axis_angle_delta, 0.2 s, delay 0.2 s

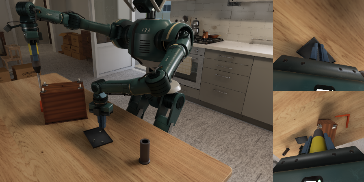R 599 -189 362, 0 -1 -100, -17 -98 0, 37. L 412 56 30, 0 1 -100, -43 90 1, 8. Base. Camera 881 823 577, -62 -68 -38, -74 67 1

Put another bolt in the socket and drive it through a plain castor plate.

right position: 0.0 0.0 -0.7; rotation: -0.10 -0.97 0.21 0.1; gripper: 0.1
left position: 0.0 0.0 0.0; gripper: 0.9
base: 0.0 0.0 0.0
